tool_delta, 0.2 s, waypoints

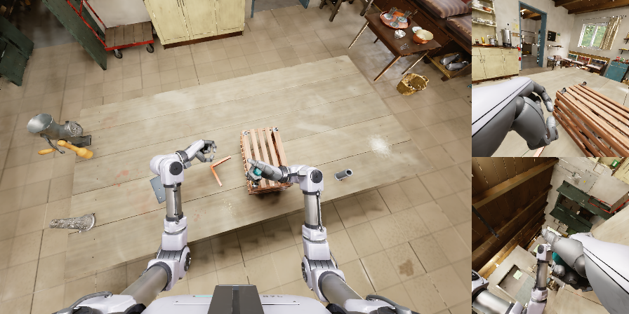R 34 530 111, -75 -16 -64, -64 -10 76, 0, tips 68 94 79, 21 33 69, 5 29 63, -10 28 60, -27 40 71. L -95 649 265, 69 72 -4, -16 10 -98, 1, tips 16 -35 109, 22 -58 109, 5 -44 74, -11 -40 66, -27 -38 60. Base. Head 0 69. Camera 869, 0 93 36, 100 0 0

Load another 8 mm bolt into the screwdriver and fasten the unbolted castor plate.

R496499498500501500501t496501500i500501495m500504496r500503495l500500497 L463515493495497470501t500500500i500500500m500500500r500500500l500500500
